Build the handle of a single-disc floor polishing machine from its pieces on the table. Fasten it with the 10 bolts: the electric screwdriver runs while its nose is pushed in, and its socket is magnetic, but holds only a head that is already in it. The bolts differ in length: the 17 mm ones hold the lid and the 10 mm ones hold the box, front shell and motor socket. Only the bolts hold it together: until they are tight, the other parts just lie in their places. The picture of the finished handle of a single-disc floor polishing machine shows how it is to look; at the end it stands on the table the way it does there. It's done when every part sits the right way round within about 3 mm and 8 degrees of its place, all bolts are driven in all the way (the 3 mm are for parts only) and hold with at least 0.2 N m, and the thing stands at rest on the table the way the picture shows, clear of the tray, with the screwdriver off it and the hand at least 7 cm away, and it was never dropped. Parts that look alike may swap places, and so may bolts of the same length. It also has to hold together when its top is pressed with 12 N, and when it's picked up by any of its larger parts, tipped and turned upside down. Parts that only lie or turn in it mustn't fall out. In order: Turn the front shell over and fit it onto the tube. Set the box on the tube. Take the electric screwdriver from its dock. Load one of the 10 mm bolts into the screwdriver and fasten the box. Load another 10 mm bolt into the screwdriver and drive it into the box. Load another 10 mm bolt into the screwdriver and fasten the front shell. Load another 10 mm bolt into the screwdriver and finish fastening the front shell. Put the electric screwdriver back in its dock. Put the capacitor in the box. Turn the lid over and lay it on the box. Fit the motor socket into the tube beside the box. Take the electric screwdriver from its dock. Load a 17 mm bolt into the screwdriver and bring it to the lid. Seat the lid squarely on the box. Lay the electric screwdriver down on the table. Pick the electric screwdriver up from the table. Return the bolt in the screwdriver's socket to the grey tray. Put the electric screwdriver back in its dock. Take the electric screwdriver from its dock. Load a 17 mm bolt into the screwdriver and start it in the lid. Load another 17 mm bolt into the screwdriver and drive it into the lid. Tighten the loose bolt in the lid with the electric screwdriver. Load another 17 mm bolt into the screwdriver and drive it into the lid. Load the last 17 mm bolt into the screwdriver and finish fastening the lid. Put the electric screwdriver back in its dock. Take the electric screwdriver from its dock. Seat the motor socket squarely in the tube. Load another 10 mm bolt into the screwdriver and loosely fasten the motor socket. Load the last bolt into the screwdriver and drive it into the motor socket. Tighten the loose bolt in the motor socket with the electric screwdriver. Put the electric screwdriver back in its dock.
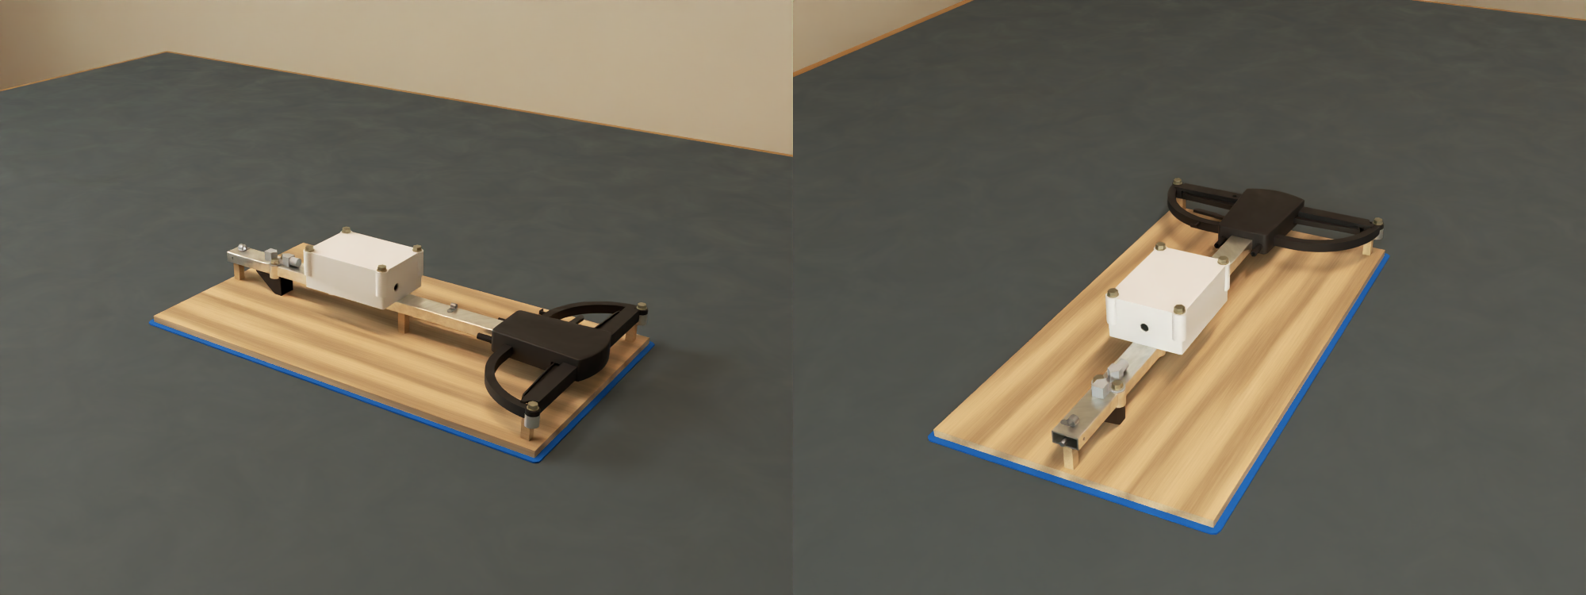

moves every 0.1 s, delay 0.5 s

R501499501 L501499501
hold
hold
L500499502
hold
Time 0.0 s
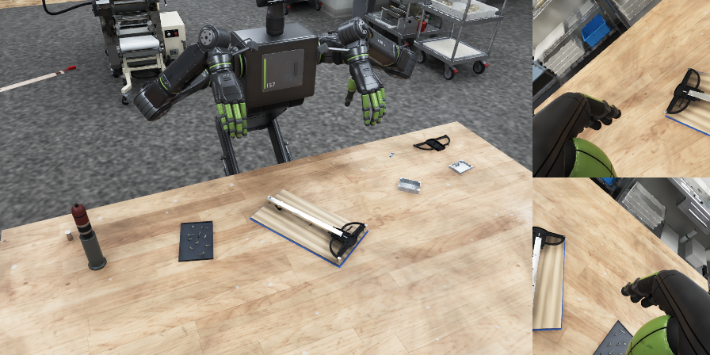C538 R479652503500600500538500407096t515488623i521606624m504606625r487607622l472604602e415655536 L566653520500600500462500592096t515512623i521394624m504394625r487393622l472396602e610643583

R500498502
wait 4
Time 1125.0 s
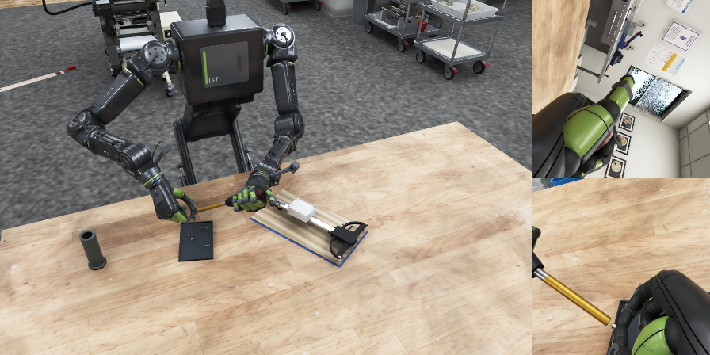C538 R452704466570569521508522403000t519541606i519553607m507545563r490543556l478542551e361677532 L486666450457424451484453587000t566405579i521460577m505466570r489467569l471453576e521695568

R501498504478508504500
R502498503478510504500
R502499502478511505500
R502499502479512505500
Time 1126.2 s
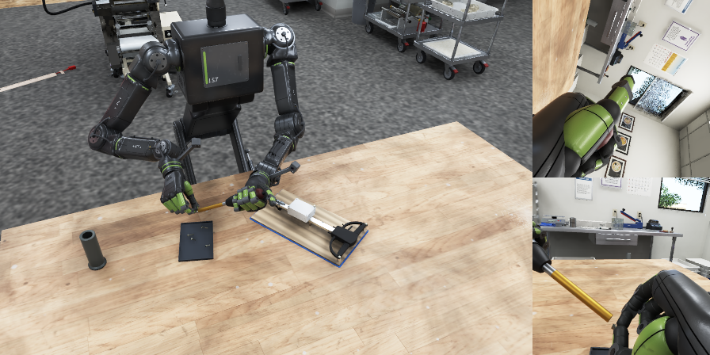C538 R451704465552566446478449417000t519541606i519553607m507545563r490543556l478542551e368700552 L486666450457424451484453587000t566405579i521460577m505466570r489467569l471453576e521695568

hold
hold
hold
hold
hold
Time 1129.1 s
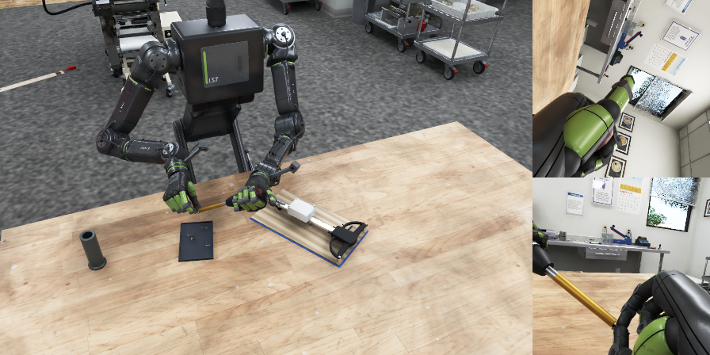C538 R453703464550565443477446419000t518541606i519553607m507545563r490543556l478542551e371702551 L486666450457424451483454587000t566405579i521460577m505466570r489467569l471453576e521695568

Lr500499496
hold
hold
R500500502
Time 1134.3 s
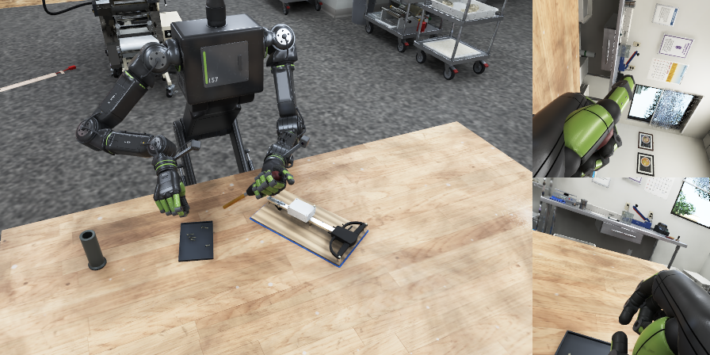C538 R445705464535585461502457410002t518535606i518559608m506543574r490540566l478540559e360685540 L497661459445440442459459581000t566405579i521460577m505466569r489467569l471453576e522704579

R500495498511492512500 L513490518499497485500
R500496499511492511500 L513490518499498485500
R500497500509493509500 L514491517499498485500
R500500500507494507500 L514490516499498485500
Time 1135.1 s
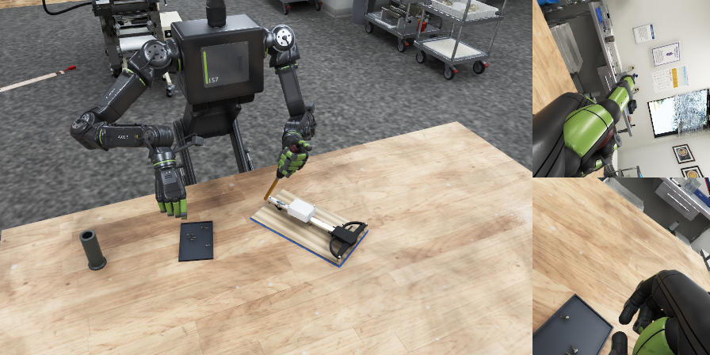C538 R443703463506600493533492406002t518535606i518559608m506543574r490540566l478540559e367674525 L508656473432467435436483575000t566405579i521460577m505467569r489467568l471453576e537706588

R500501501 L508494510499500491500
L505496507499500494500
hold
hold
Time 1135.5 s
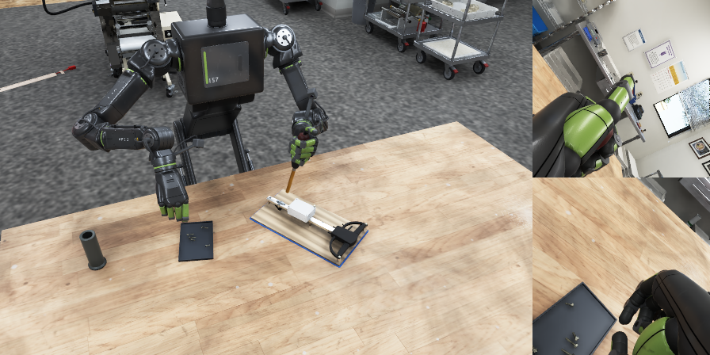C538 R443705463500600500538500408002t518535606i518559608m506543574r490540566l478540559e369674524 L515653480428483433432500573000t566405579i521460577m505467569r489467568l471453576e548703592

hold
hold
hold
hold
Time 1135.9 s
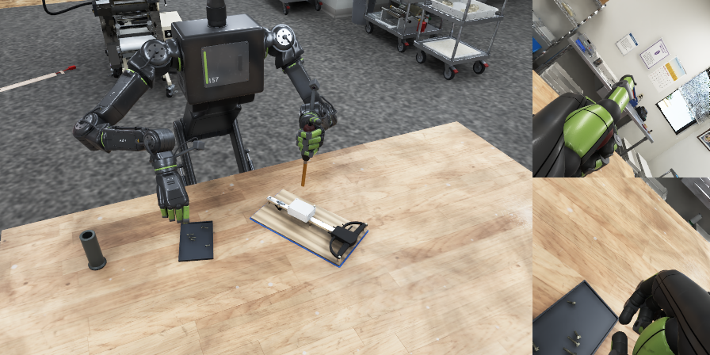C538 R443706463500600500538500408002t518535606i518559608m506543574r490540566l478540559e369674524 L517651482427489433432508573000t566405579i521460577m505467569r489467568l471453576e553700594

L501499501500500499500
hold
hold
L500498502
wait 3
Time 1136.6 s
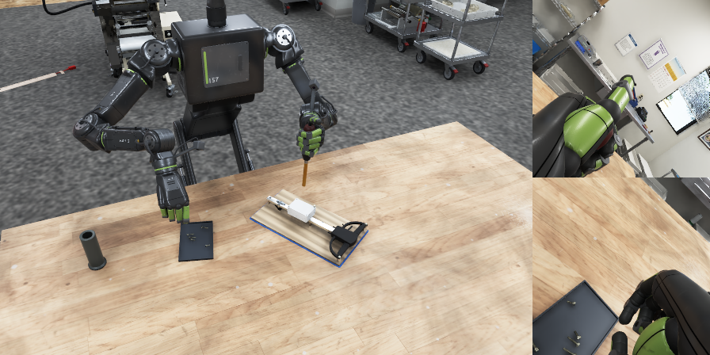C538 R443706463500600500538500408002t518535606i518559608m506543574r490540566l478540559e369674524 L517652482427489433432508573000t566405579i521460577m505467569r489467568l471453576e553700594

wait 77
R500499501500499500500e499496499
R501499503500494500500
R503500504500486501500
R506504507502475502500
R507505509503465502500t500499500i500501500
R508506509504459502500
R509506509504457501500
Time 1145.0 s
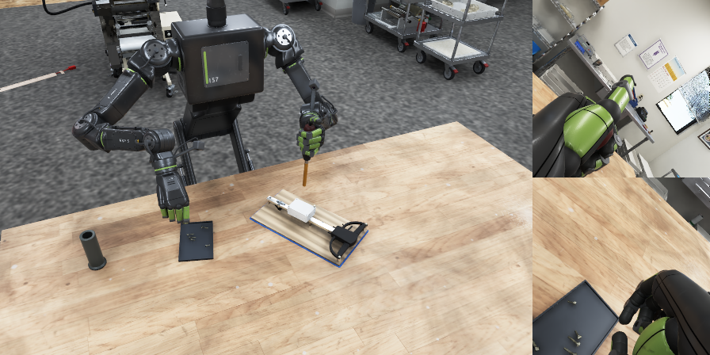C538 R443706463500600500541500409002t518535606i518559608m506543574r490540566l478540559e368673524 L517652482427489433432508573000t566405579i521460577m505467569r489467568l471453576e553700594

R510506510504456501500
R509505510505455501500
R509505510506455500500
R510505510507456500500
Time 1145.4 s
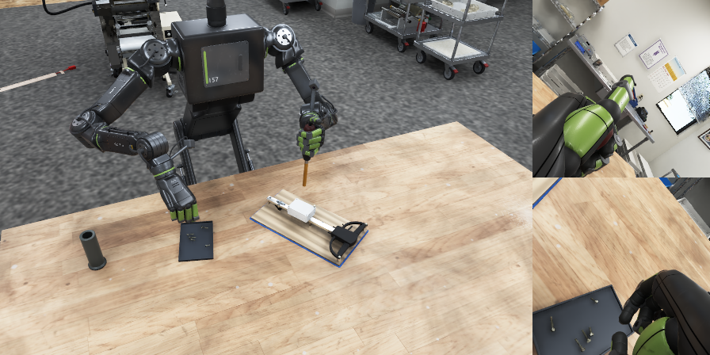C538 R446709467495600504583506444003t518534606i518560608m506543574r490540566l478540559e368671523 L517652482427489433432508573000t566405579i521460577m505467569r489467568l471453576e553700594

R510506511507456500500
R509506511507456499500
R509505510507458499500
R509504509507461499500
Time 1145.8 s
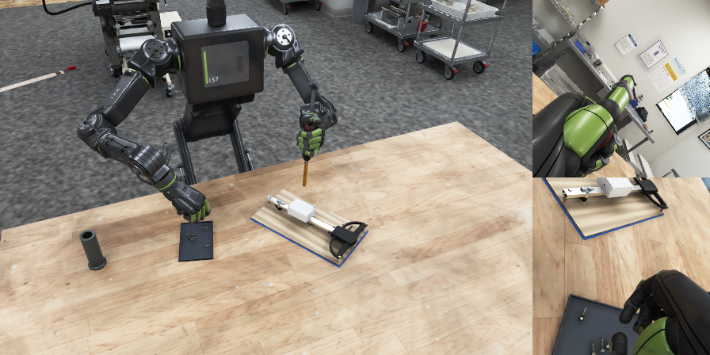C538 R449712470491599507600509499003t518534606i518560608m506543574r490540566l478540559e378672517 L517652482427489433432508573000t566405579i521460577m505467569r489467568l471453576e553700594

R506503507506470500500
R503502505504481500500
R501500503502491500500
R500499502
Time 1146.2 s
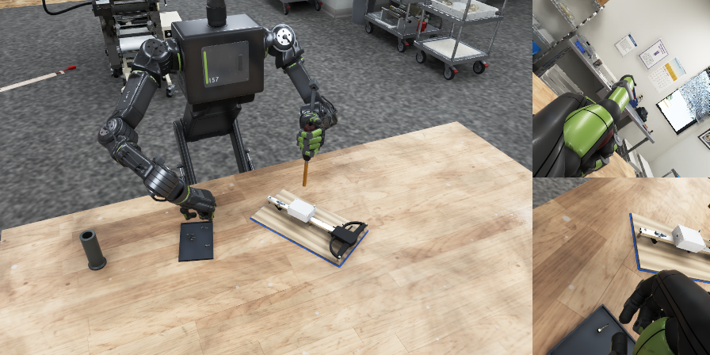C538 R453715475486598511576504565003t518534606i518560608m506543574r490540566l478540559e397670511 L517652482427489433432508573000t566405579i521460577m505467569r489467568l471453576e553700594

hold
hold
hold
hold
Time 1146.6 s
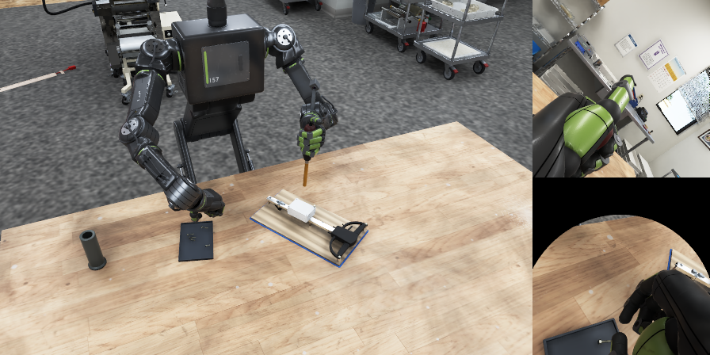C538 R455716476484598513558499581003t518534606i518560608m506543574r490540566l478540559e409667508 L517652482427489433432508573000t566405579i521460577m505467569r489467568l471453576e553700594

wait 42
R499498501499503500500
R497498499497510500500
R494497496495520501500
R491496494494531501500t500501500i500499500
R490495493492539501500t500502499i500498499m500500499e452508511
R489495492492542501500t500504498i500496498m500500497r500500497l501500498
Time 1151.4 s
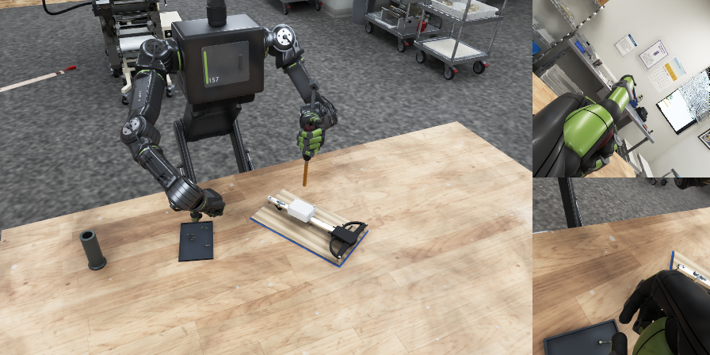C538 R455716476483598513558500581003t518534606i518560608m506543574r490540566l478540559e409667509 L517652482427489433432508573000t566405579i521460577m505467569r489467568l471453576e553700594

R489495491492543500500t500500501i500499500m500500501r500500501l501499501
R489495491492544500500t500499501i500501501m500500501r500500501
R489495492493544499500m500500502
R490495492494544499500
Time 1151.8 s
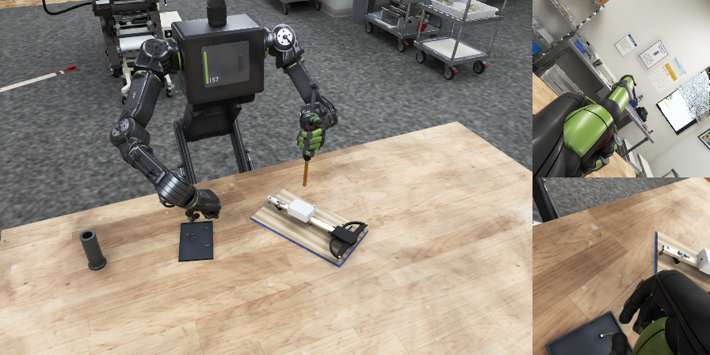C538 R452715474486598510583506556002t518534606i518560608m506543574r490540566l478540559e393671512 L517652482427489433432508573000t566405579i521460577m505467569r489467568l471453576e553700594

R489495492495544499500
R489494492495544498500
R490495492495543498500
R491495492496542498500
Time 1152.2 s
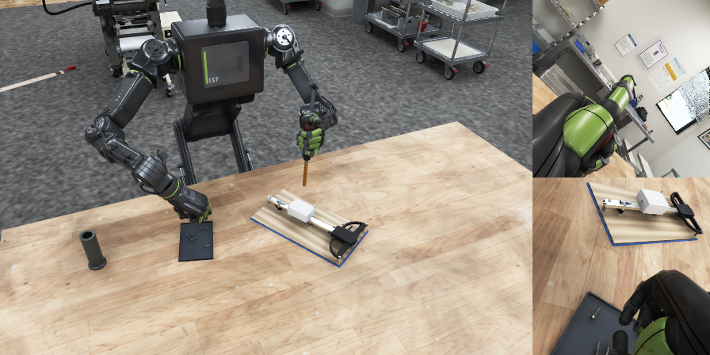C538 R447713469491599506599510486001t518535606i518559608m506543574r490540566l479539560e375672519 L517652482427489433432508573000t566405579i521460577m505467569r489467568l471453576e553700594

R493496494497535498500
R495497496498524498500
R497497499499514499500
hold
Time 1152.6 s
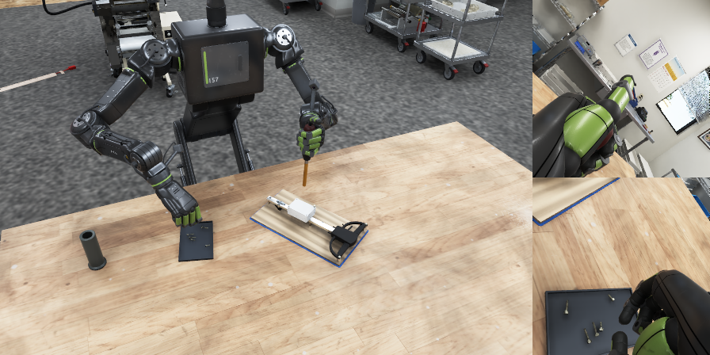C538 R442712465496600502571504429001t518535606i518559608m506543574r490540566l479539560e366672525 L517652482427489433432508573000t566405579i521460577m505467569r489467568l471453576e553700594

R500499501
hold
hold
hold
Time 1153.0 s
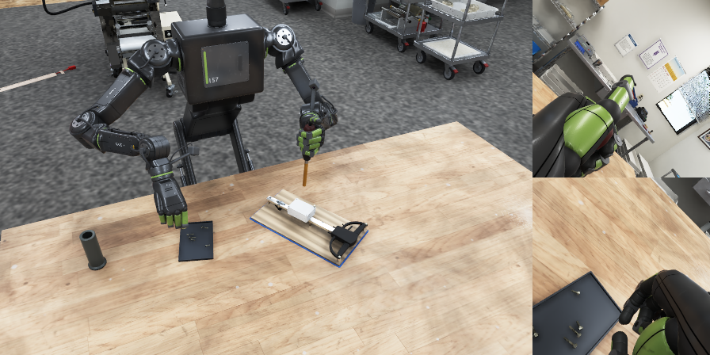C538 R440710462500600500540500409001t518535606i518559608m506543574r490540566l479539560e366674526 L517652482427489433432508573000t566405579i521460577m505467569r489467568l471453576e553700594

hold
hold
hold
hold
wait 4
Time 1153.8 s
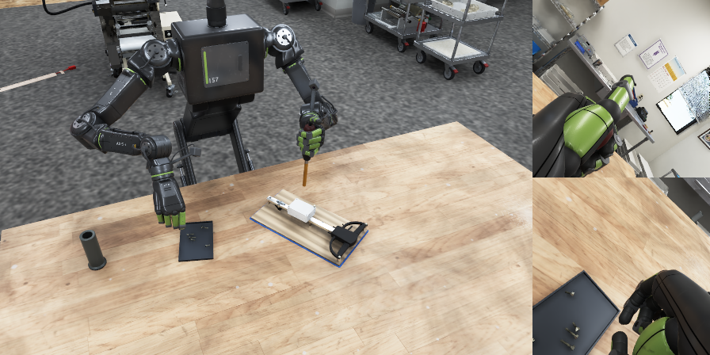C538 R440711462499600500538501408001t518535606i518559608m506543574r490540566l479539560e367674526 L517652482427489433432508573000t566405579i521460577m505467569r489467568l471453576e553700594

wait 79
R500499502500499500500
R502499503500494500500
R504500505501486501500
R506501507502475502500
R508502509503465502500t500499500i500501500
R510502510503460501500
R511502510504457501500
R511503510505456501500
R512503510505456501500
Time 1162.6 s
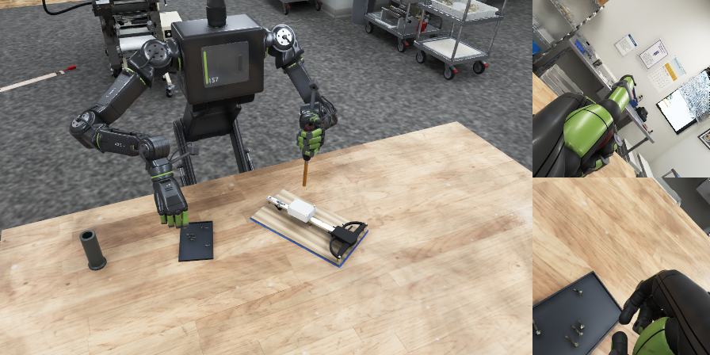C538 R441711464497600502556503417001t518535606i518559608m506543574r490540566l479539560e366673525 L517652482427489433432508573000t566405579i521460577m505467569r489467568l471453576e553700594

R512502511506456500500
R512502511507456500500
R512502511507456499500
R512502511507456499500
